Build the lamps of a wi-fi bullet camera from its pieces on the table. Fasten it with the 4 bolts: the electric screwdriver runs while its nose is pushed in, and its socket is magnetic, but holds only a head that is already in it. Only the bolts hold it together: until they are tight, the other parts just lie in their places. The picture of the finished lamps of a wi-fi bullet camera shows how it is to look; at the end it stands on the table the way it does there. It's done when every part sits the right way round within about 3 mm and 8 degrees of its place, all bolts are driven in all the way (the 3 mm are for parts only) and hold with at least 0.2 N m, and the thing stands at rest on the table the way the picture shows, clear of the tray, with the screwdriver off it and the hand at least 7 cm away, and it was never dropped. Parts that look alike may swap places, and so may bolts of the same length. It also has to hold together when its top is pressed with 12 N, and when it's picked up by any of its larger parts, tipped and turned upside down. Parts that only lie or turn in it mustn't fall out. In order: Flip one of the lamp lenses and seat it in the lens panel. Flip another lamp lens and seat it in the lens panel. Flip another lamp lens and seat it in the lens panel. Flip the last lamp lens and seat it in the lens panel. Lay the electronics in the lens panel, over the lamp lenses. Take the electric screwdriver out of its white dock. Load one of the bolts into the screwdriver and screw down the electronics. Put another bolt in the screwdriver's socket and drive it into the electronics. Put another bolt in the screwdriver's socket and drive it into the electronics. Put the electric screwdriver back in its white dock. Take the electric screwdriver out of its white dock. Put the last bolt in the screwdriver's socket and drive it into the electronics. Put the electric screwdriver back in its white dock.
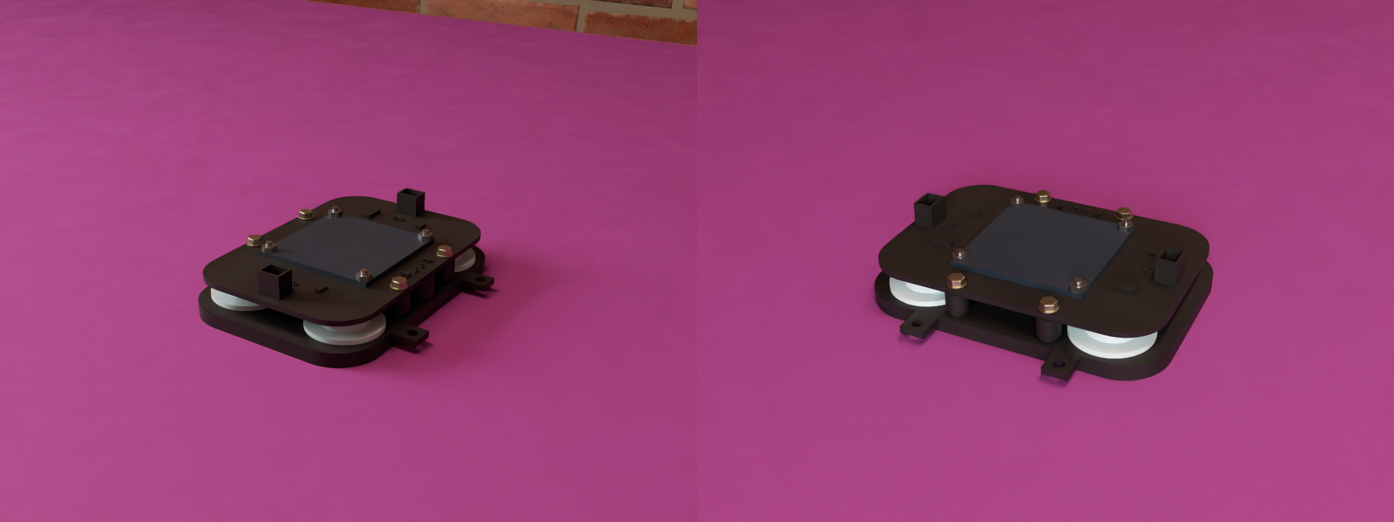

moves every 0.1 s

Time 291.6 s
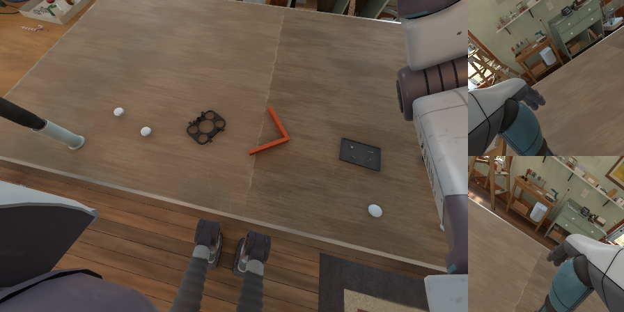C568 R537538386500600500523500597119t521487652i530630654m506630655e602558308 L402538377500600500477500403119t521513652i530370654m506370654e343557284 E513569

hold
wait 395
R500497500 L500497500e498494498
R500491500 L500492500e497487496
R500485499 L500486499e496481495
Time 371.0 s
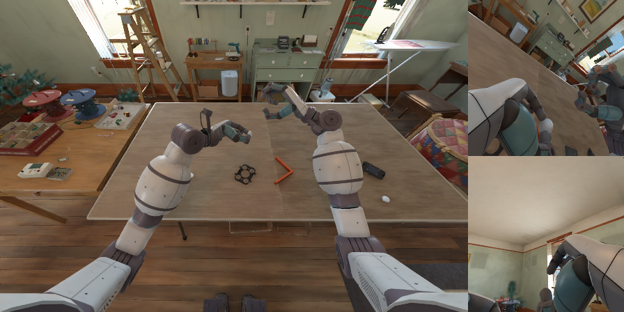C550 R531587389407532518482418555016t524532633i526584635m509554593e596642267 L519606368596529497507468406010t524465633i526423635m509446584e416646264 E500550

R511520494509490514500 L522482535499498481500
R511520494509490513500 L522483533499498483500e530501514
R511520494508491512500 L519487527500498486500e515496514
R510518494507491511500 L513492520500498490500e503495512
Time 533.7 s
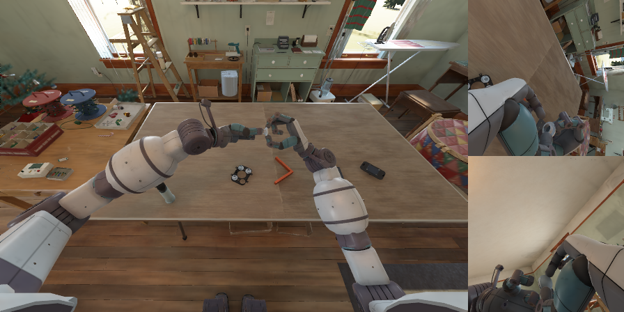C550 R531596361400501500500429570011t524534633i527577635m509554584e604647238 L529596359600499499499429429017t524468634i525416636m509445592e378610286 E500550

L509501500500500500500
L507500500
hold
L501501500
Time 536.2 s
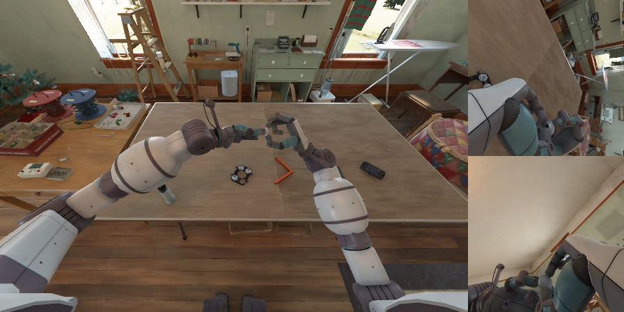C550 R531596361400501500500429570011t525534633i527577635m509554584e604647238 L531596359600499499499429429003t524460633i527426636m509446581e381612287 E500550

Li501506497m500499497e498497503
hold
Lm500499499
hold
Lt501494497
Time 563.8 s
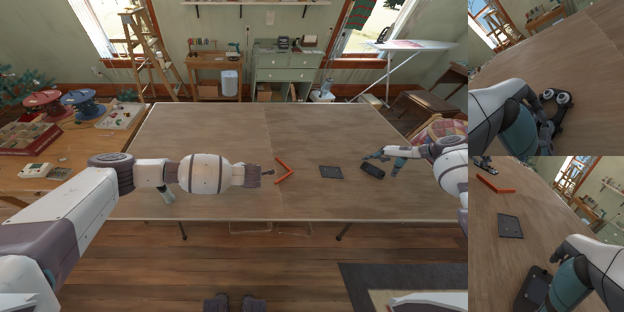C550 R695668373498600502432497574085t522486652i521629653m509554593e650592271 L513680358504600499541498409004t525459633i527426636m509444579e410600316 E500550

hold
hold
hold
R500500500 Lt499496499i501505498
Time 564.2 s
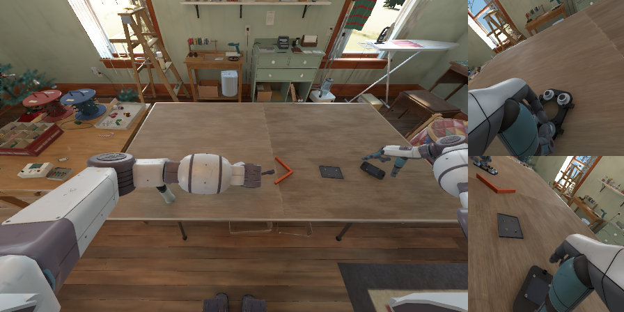C550 R695668373498600502432497574085t522486652i521629653m509554593e650592271 L513680358504600499541498409000t526455631i528430634m509444579e410600316 E500550

hold
Li500503499
Lt500498500i500503500
Ri501500500
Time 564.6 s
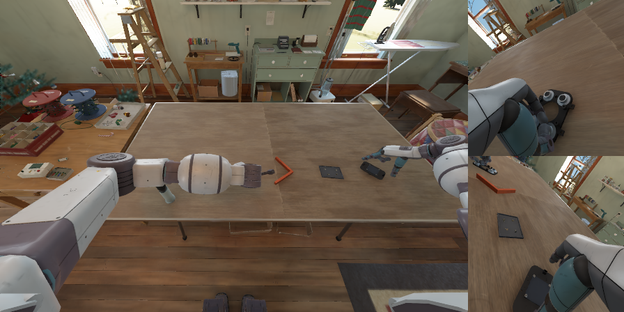C550 R695668373498600502432497574085t522486652i521629653m509554593e650592271 L513680358504600499541498409000t525453631i528433634m509444579e410600316 E500550

Ri503500500m499501510 Lt499497499i500503499
Ri507501500m498507532 Li500503499
Ri508501500m499538554 Lt500497499i501503499
Ri508501500m498564547 Lt500497500
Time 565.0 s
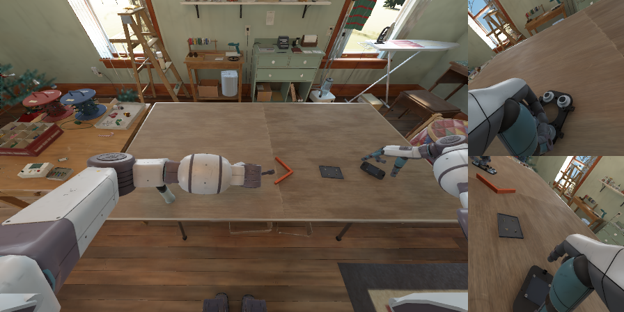C550 R695668373498600502432497574090t522486652i528630653m506564630e650592271 L513680358504600499541498409000t524451631i528435634m509444579e410600316 E500550

Ri505500501m499561525 Li500500499
Rm504538506
Rm503517500
Lt500498499
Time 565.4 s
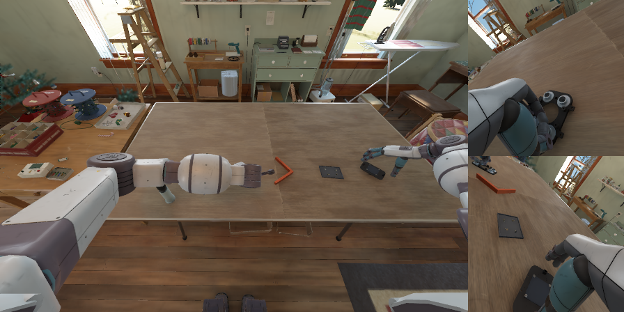C550 R695668373498600502432497574119t521486652i533630654m508628655e650592271 L513680358504600499541498409000t524450631i528435633m509444579e411600316 E500550

Lt500504502i499495503m500501510
hold
Li499496502
Lm499500506
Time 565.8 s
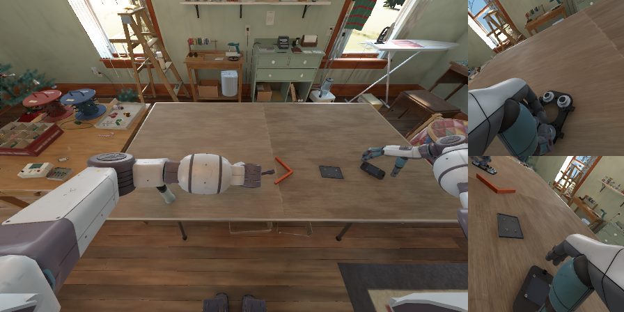C550 R695668373498600502432497574119t521486652i533630654m509630654e650592271 L513680358504600499541498409000t524453633i527430636m509446588e410600316 E500550

hold
hold
hold
Lm500500501
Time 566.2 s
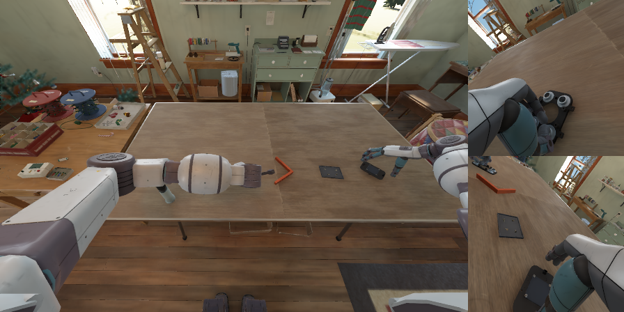C550 R695668373498600502432497574119t521486652i533630654m509630654e650592271 L513680358504600499541498409000t524453633i527430636m508446592e410600316 E500550

hold
hold
hold
Lt500501500i500499500
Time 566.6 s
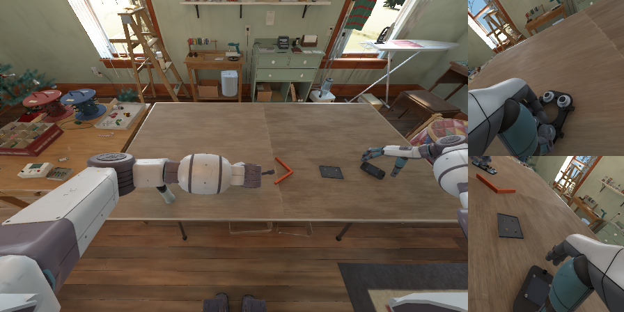C550 R695668373498600502432497574119t521486652i533630654m509630654e650592271 L513680358504600499541498409000t524454633i527430636m509446593e410600316 E500550

R500501501 Lt500505500i500496500
R500502501 Lt500508500i499492499
R499506502 L500499500t500511502i499490499
R500510502 L500498500t500511501i499491500
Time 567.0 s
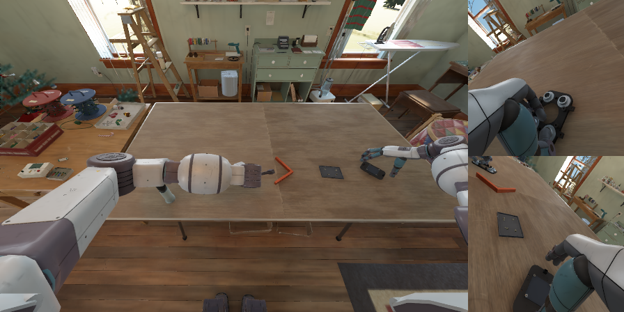C550 R695670374498600502432497574119t521486652i533630654m509630654e649592272 L513680358504600499541498409009t524463634i527421635m508446593e410600316 E500550

R500513502 L501492500t500507500i499494500
R500515502 L501485500t500503499
R499515501500501500500 L499477500501500499500e495489505
R500511500 L497472500501501499500
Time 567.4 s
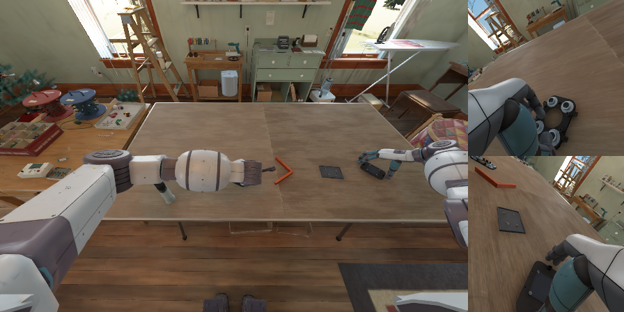C550 R695676374498600502433497574119t521486652i533629654m509630654e646592277 L512672358504600500541499409016t524467633i526416635m508446593e409597317 E500550

R501506499 L493466501501504499500
L488462502501507499500e477477502
R500501501 L481459501502510498500
L476456501503512497500e456468492
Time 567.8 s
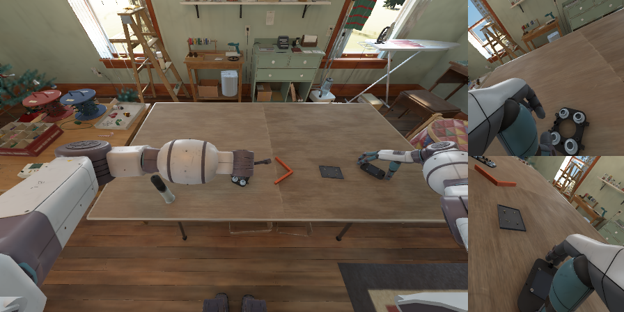C550 R695677374498600502433497574119t521486652i533629654m509630654e645592279 L506655358507600503530501405016t524468633i526416635m508446593e399588318 E500550

L473456502504514496500
L472455505504515495500e450465483
L472457505504516496500
L472456506504516496500
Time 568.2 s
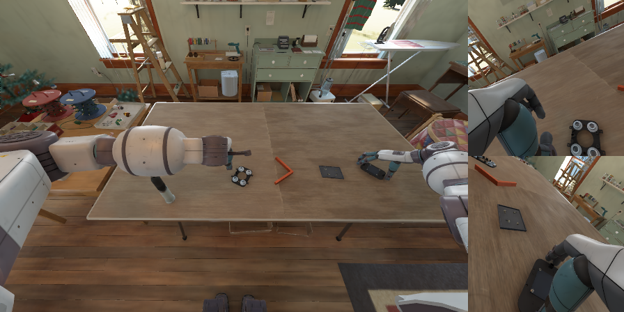C550 R695677374498600502433497574119t521486652i533629654m509630654e645592279 L495636360513599507508506401016t524468633i526416635m508446593e379574311 E500550

L471458507504516495500e452466469
L470462507504516495500
L470465506504517495500
L470466504504517495500
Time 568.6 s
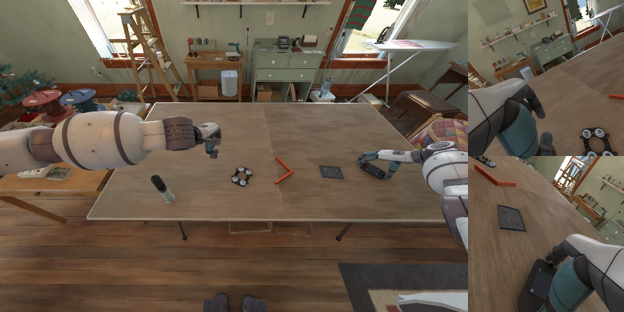C550 R695677374498600502433497574119t521486652i533629654m509630654e646592279 L483620363521597509484513402016t524468633i526416635m508446593e360561297 E500550

L469467504505517494500e462472457
L467468504505518494500
L466468504504518495500
L466468506504518495500
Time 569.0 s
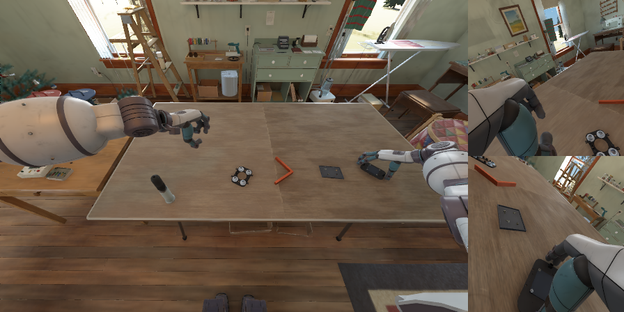C550 R695677374498600502433497574119t521486652i533629654m509630654e646592279 L470606364530595510460522411016t524468633i526416635m508446593e345549279 E500550

R500500500 L470472507504517494500
L472477508504515495500
L474481507503514496500
L475483506503513496500
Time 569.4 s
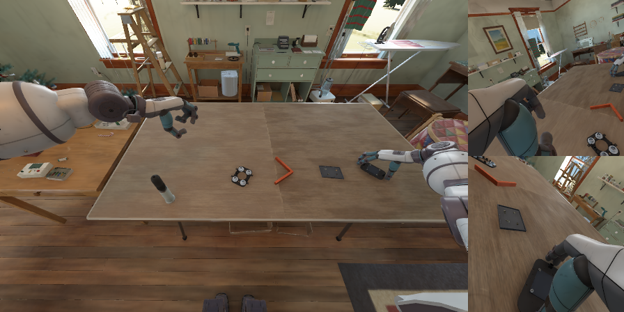C550 R695677374498600502433497574119t521486652i533629654m509630654e646592278 L458596366537592508443530423016t524468633i526416635m508446593e339543267 E500550

L476486505503513495500
L474488505503514495500e496515487
L472489505504516496500
L470490505504517495500
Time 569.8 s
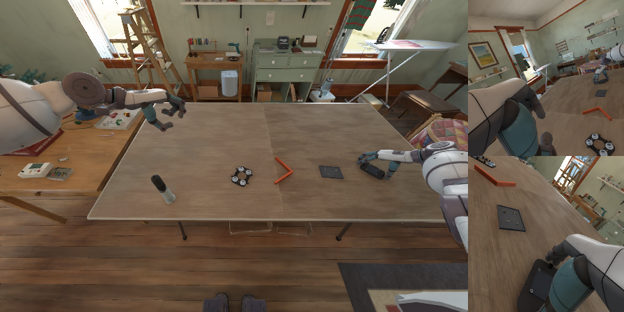C550 R695677375498600502433497574119t521486652i533629654m509630654e645591279 L447590368544590505430538439016t524468633i526416635m508446593e337547262 E500550

L471491506504517495500
L475493506504514496500
L482495504503512496500
L488498503501508498500
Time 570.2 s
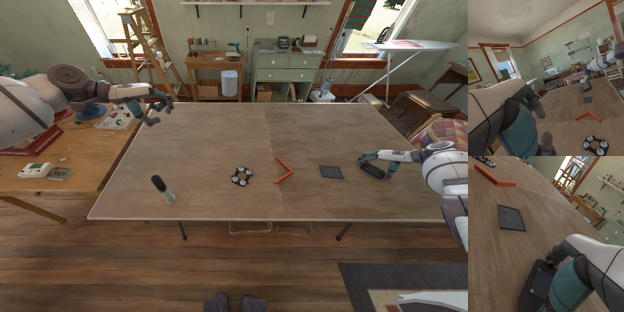C550 R695677375498600502433497574119t521486652i533629654m509630654e645592279 L438587370550587502422545456016t524468633i526416635m508446593e337551262 E500550

L493500502500504499500
hold
hold
L500500501
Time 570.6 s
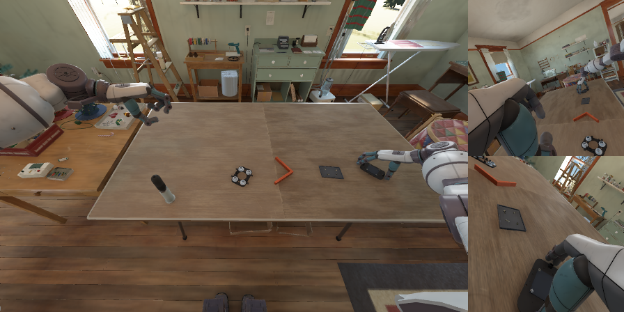C550 R695677375498600502433497574119t521486652i533629654m509630654e645592279 L437587370550586500422546458016t524468633i526416635m508446593e338551262 E500550

hold
hold
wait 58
R500501499
R501501499500499499500
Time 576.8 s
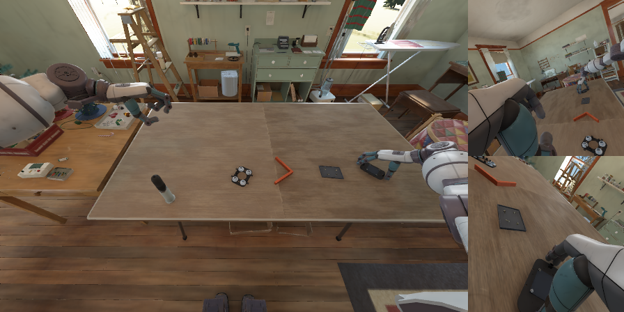C550 R695677374498600502433497574119t521486652i533629654m509630654e645592279 L437587371550587500422546458016t524468633i526416635m508446593e338551263 E500550

hold
R500500501500500500500
Rt500505501i500497501m500499500
Rt500509502i500494501m500496500
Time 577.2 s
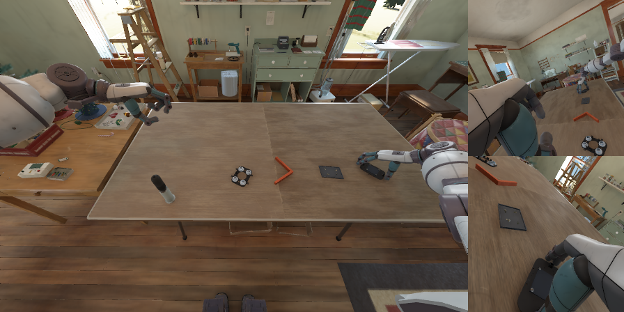C550 R695677375499600502433497574119t522488652i533629654m509630654e645591280 L437587371550587500422546458016t524468633i526416635m508446593e338551263 E500550

Rt500509501i500494501m500492500
Rt500501500i501496500m500495500
Ri501501500m500495500
Rt500504501i500499500m500499500
